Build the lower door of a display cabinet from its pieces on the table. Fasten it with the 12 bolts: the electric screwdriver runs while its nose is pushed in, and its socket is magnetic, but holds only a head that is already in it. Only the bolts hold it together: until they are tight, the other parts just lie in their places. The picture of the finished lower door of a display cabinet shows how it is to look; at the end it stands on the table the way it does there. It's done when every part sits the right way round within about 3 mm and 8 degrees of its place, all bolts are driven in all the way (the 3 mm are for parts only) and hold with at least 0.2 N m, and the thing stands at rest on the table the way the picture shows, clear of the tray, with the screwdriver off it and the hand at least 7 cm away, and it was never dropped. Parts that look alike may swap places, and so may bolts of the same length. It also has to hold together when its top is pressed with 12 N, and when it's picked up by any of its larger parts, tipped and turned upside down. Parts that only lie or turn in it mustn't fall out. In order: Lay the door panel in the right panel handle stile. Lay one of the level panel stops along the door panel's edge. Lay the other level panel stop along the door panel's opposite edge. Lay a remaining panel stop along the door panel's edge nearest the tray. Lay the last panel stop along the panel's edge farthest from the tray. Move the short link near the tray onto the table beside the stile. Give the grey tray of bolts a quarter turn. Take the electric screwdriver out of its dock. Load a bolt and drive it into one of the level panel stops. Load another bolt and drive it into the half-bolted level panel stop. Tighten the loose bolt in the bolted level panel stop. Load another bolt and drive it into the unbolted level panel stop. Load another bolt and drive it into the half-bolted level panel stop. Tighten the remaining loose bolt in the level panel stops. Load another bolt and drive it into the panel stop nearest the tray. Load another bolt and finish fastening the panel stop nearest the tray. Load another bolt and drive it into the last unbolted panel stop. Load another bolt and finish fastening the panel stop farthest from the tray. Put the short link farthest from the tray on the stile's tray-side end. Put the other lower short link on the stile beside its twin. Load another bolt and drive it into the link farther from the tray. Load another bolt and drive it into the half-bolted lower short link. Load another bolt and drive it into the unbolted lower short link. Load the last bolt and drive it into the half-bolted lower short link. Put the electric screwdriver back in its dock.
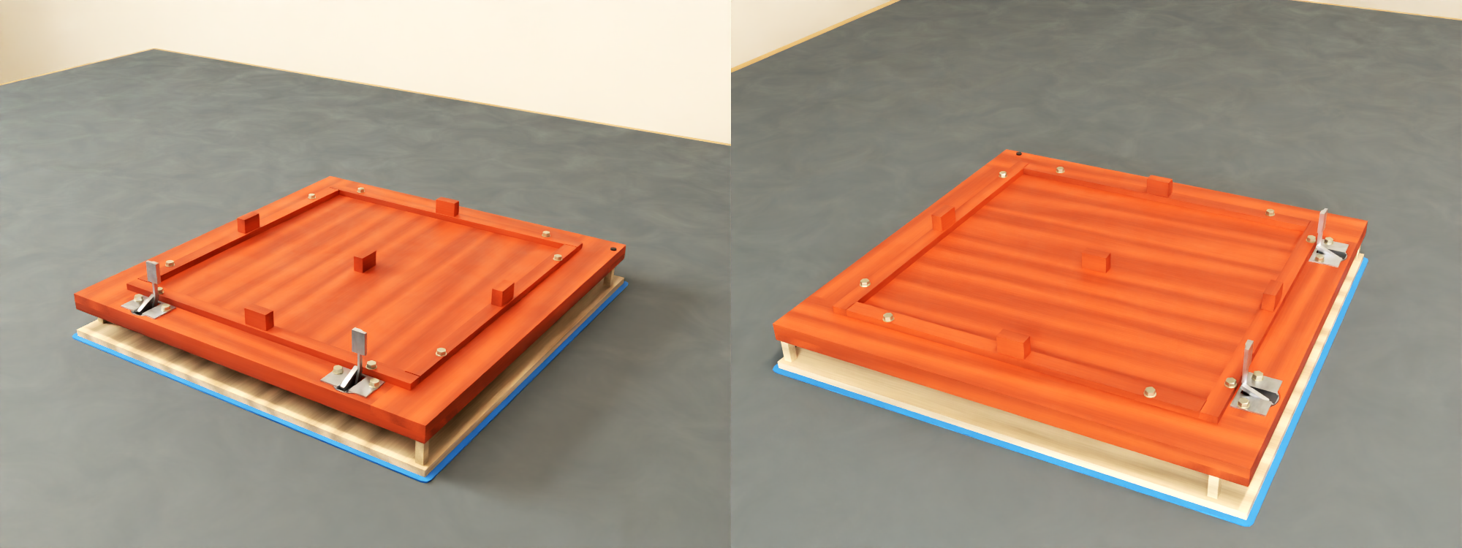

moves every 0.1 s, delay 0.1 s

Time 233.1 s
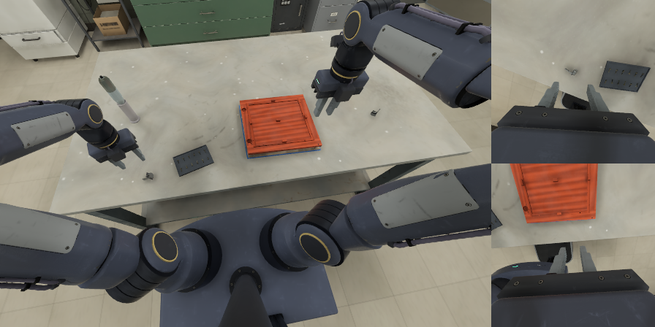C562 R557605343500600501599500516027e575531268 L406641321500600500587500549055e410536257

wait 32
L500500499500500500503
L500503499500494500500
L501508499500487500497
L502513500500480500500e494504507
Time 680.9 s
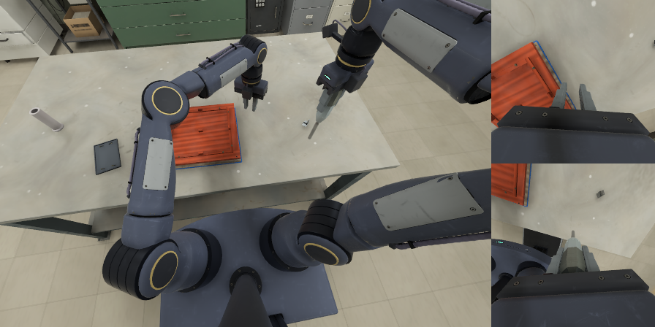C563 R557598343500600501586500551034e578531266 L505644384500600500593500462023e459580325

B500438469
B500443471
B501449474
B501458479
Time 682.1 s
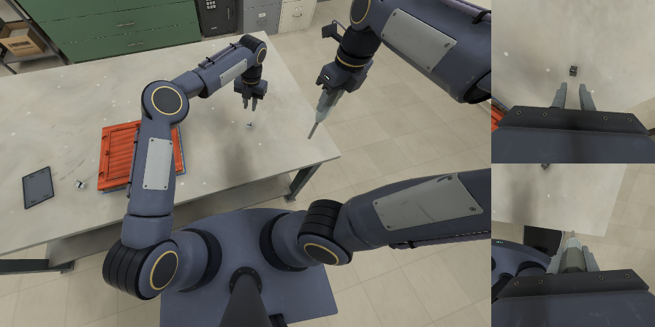C563 R557598343500600501586500551034e575531266 L505644384500600500593500462023e455580324

hold
hold
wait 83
L499501500
L498509504500502500500
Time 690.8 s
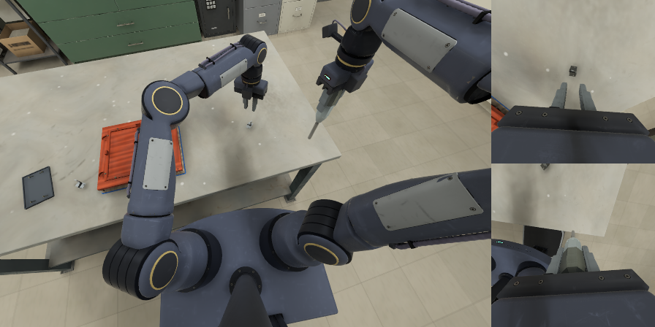C563 R557598343500600501586500551034e575531266 L505644384500600500593500462023e455580324

L498518510500504500500
L498527515500505500500
L498532517501505500500
L497527514501505500500
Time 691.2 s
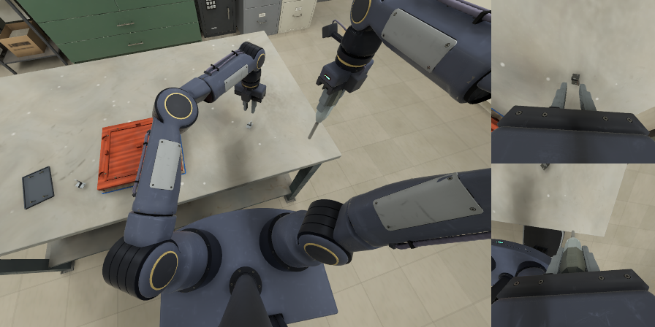C563 R557598343500600501586500551034e575531266 L505655390500600500590500456023e459589326

L497518509501504500500
L499508504
hold
L499499499
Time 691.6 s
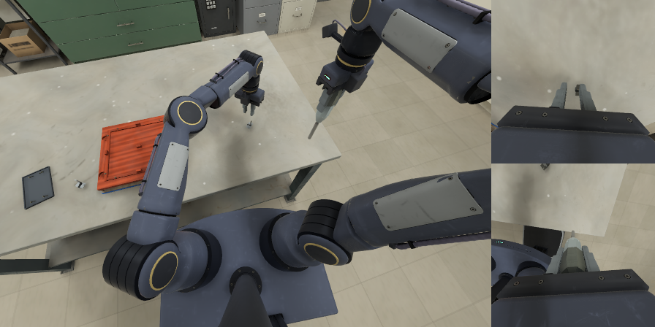C563 R557598343500600501586500551034e575531266 L504660393500600500588500453023e462594327

hold
hold
hold
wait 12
L502499494500500500493
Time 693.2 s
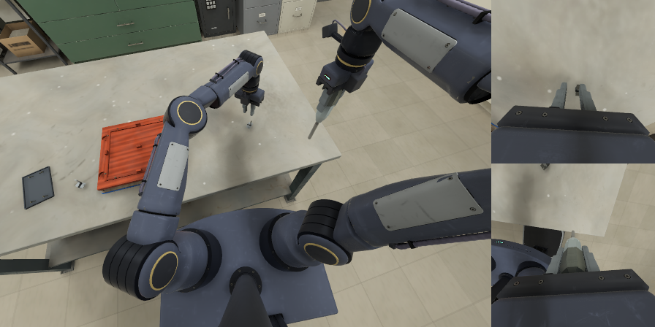C563 R557598343500600501586500551034e575531266 L504660392500600500588500453023e462594327

L508499485
L510501480500500500490
L508506483
L504511490
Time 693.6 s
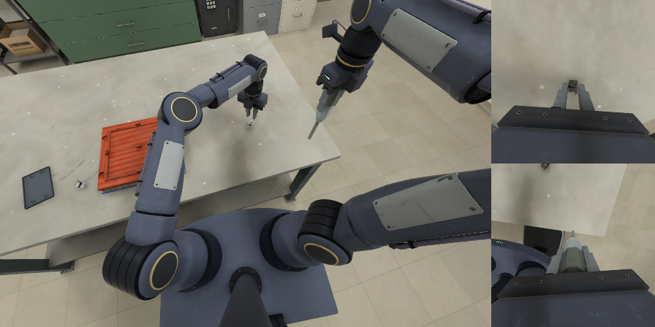C563 R557598343500600501586500551034e575531266 L508662386499600501588501453013e459590327

L501514495
L500512498
hold
hold
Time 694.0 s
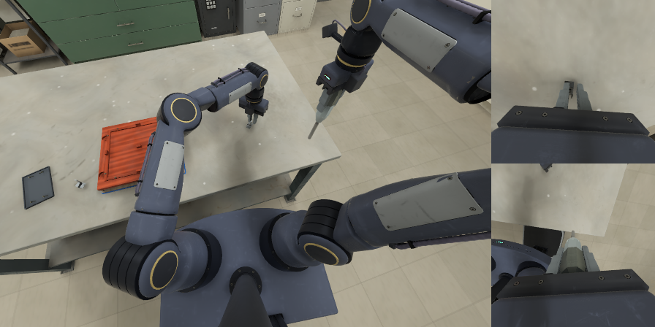C563 R557598343500600501586500551034e575531266 L508666385500600500588501453013e459591327

L499498499500500499486
L499499499
hold
hold
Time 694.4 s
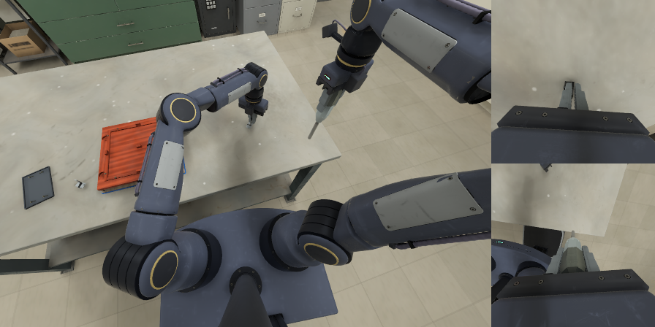C563 R557598343500600501586500551034e575531266 L508666385500600500588500453002e458591327

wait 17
L499499499500500500514
L499499499500500500512
hold
hold
hold
